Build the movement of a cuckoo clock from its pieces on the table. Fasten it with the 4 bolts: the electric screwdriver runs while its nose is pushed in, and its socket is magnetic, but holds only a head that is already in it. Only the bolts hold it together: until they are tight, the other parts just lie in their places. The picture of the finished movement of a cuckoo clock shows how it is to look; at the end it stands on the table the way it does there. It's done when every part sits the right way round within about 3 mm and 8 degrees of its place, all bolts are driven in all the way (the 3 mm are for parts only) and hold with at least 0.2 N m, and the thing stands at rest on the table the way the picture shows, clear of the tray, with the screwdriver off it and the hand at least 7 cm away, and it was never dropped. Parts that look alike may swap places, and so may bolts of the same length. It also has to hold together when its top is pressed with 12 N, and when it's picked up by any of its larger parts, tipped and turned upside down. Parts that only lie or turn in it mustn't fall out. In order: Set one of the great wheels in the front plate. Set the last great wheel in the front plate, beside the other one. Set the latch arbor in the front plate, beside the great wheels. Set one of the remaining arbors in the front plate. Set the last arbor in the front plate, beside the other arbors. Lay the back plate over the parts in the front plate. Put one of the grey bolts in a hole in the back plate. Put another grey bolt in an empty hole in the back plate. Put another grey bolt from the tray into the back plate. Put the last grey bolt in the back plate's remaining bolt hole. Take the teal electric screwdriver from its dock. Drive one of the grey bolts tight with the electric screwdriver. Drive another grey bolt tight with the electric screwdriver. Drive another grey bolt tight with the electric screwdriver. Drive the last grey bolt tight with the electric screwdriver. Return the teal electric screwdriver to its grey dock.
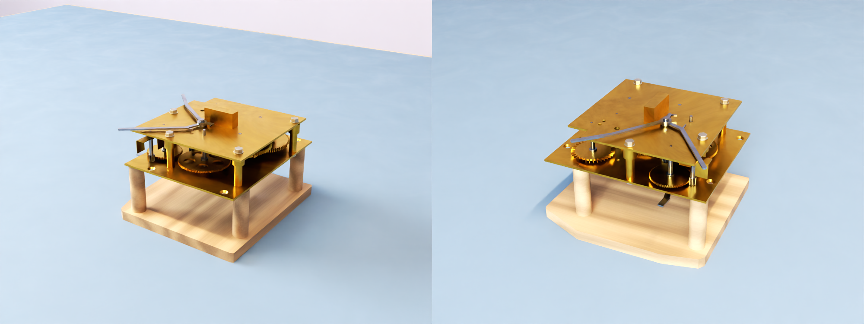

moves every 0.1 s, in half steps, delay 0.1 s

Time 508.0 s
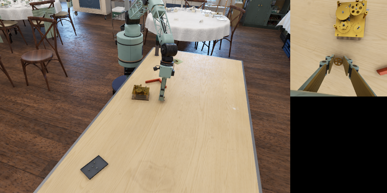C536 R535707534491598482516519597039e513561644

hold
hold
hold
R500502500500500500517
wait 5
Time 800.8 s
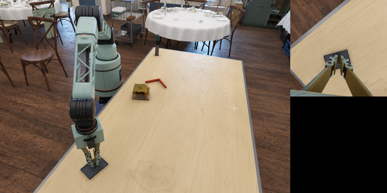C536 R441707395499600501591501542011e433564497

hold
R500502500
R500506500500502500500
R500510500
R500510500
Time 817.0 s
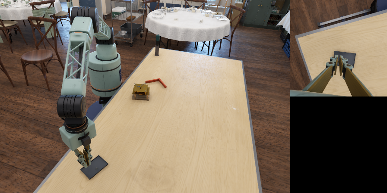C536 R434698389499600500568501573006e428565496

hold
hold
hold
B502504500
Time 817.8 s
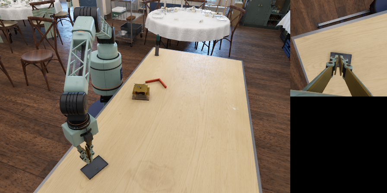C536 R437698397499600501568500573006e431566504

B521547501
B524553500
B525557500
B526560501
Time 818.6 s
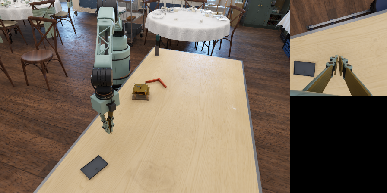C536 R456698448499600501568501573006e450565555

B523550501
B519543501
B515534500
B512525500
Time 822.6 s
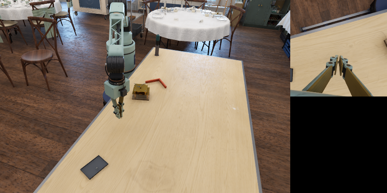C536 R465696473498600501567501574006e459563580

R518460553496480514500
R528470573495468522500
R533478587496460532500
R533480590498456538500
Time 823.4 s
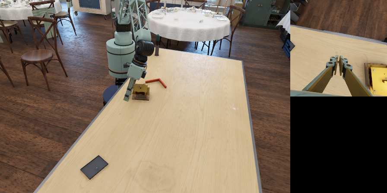C536 R476686505462591484509521597006e484532605

R532482582513458547500
R531482584514462545500
R532484582515468540500
R530486577513476534500
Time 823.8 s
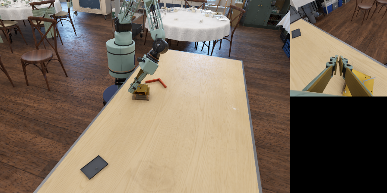C536 R483682523442578476474510596006e500527615

R523490562512484527500
R516492544510492518500
R508498522
hold
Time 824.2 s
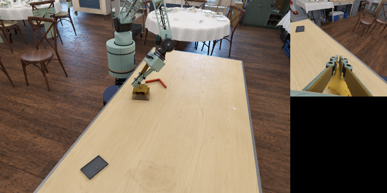C536 R486680533435571474464501593006e507526619

R499502498
hold
hold
hold
hold
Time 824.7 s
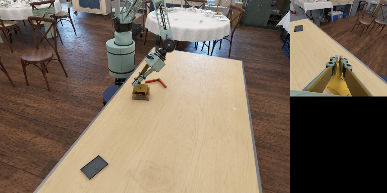C536 R486680533434571475465500594006e507527619

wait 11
R501496504500500503500
R503478513498500507500
R506464529496500514500
R509472560491500523500
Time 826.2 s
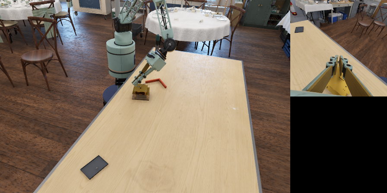C536 R487676536432568474465500594006e509525622

R513496578487500534500
R512532568485500538500
R507560543490504535500
R502564522495504525500
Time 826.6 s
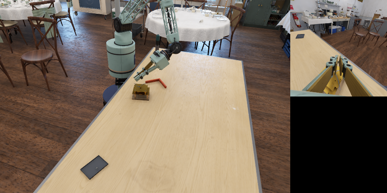C536 R489681550419548467464502593006e526535622

R502548509497502513500
R500526503
hold
hold
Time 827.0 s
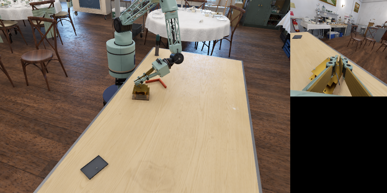C536 R490688551416543468464501593006e531544618

hold
hold
hold
hold
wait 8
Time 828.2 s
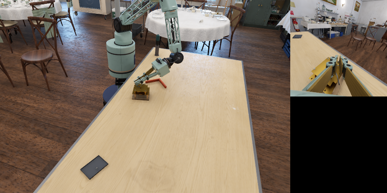C536 R490688551416543468464501593006e531543618

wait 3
R498506501
R497512503
R498512501498500501500
hold
R501502502
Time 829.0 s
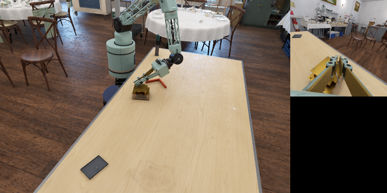C536 R489690551416543467464501593006e532545617

hold
hold
hold
hold
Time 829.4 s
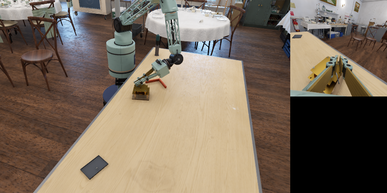C536 R489690551416543467464501593006e532545617

hold
R497502500
R493502498
R492502496
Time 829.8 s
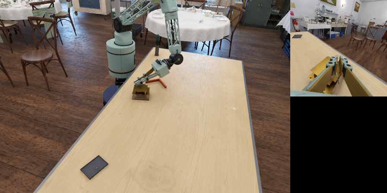C536 R489690551416543467464501593006e531545617

hold
hold
hold
hold
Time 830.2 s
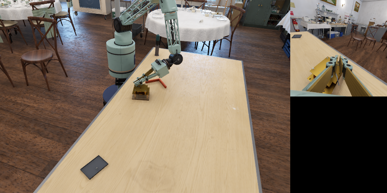C536 R488690551416543467464501593006e531545617

hold
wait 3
R503500500
R506496501
R508496501
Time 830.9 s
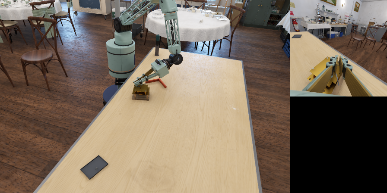C536 R489690551416543467464501593006e531545617

hold
hold
hold
hold
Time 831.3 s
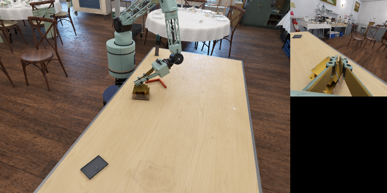C536 R489689551416543467464501593006e532545618

hold
R500502500
R500504500
hold
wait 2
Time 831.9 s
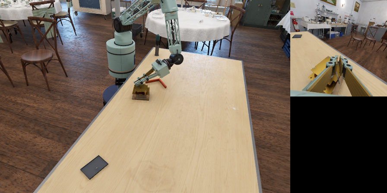C536 R489690551416543467464501593006e532545617

hold
hold
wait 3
R496502498
R492502496
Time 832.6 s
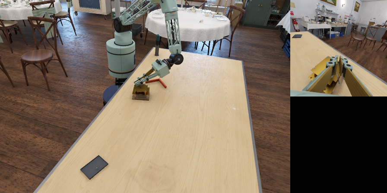C536 R489690551416543467464501593006e532545617

R492502496
hold
R497504500
hold
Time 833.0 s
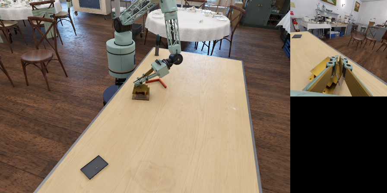C536 R488690551416543467464501593006e531545617

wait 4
R500500503
R504498505
R505496506
R504496505
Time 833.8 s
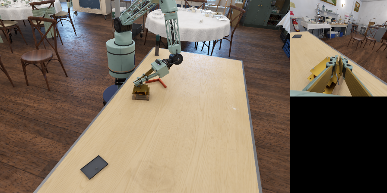C536 R489689551416543467464501593006e531545618

R501498502
hold
hold
hold
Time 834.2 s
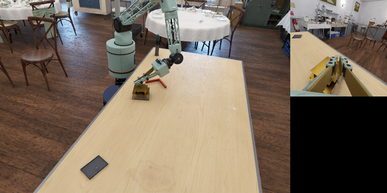C536 R489689552416543467464501593006e532544618

R500502500
R500504500
R500504500
hold
hold
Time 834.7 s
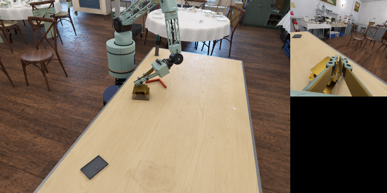C536 R489690552416543467464501593006e532545618

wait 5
R499502498
R495502497
R492502496
R492502496
hold
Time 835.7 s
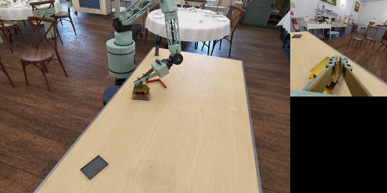C536 R488690551416543467464501593006e531545617

hold
hold
hold
hold
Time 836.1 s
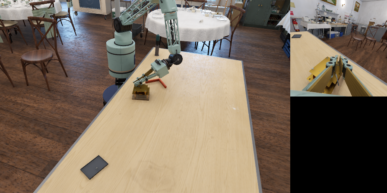C536 R488690551416543467464501593006e531545617

hold
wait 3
R500502500501500502500
R501502502499500506500
R503502500496500508500
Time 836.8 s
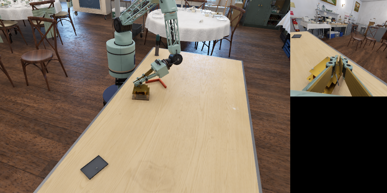C536 R488690551415542468464500593006e532546617

R503502500496500511500
R501502502496500508500
hold
R500500500
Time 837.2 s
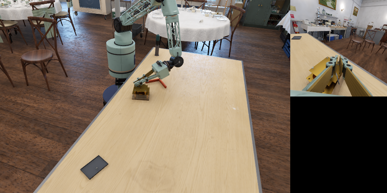C536 R488690551413537467465501594006e534550616

hold
hold
hold
hold
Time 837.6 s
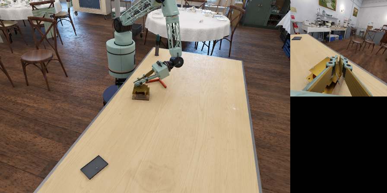C536 R488690551413537467464501593006e534550616

hold
R500500500500500500515
R500500500500500500507
hold
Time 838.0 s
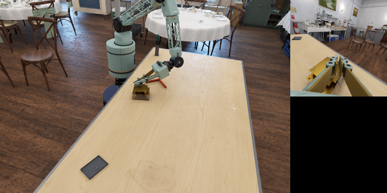C536 R488690551413537467464501593016e534550616

hold
hold
hold
hold
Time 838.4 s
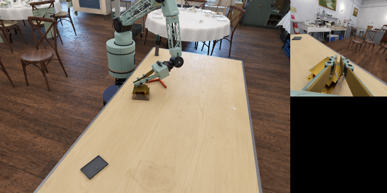C536 R488690551413537467464501593013e534550616

hold
hold
hold
hold
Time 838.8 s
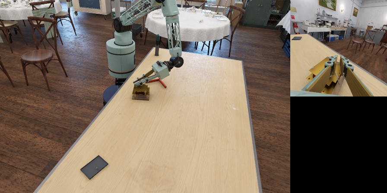C536 R488690551413537467464501593013e534550616

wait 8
R500498500
R500486500
R500472500
R500460500
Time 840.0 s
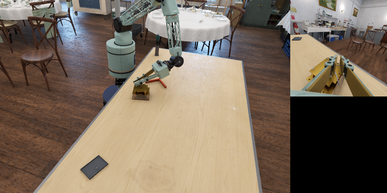C536 R488687551413537466464501593013e534547617

R500456500500500500503
R500460500
R502468499501502502497
R502484499
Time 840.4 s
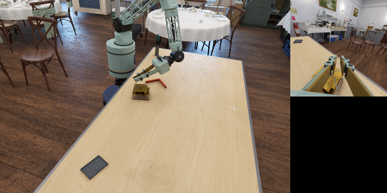C536 R489679551413537467464501593016e531541620

R500494500
R498500501498500501500
hold
hold
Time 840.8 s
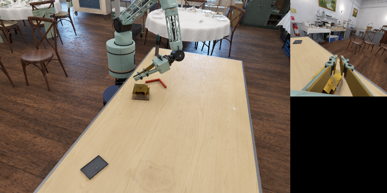C536 R488678551413537467465501594012e531541621

hold
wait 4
B499499500
B497494500
B493484500
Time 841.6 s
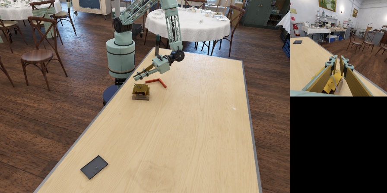C536 R488678550413536467465501594012e530541620

B488474500
B484465500
B481458500
B478451500
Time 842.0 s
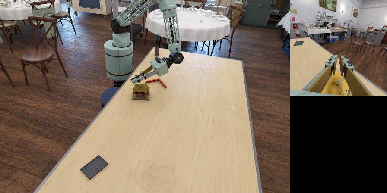C536 R483678536413536466464501593012e525541605

B476445499
B474441499
B472439500
B472439500
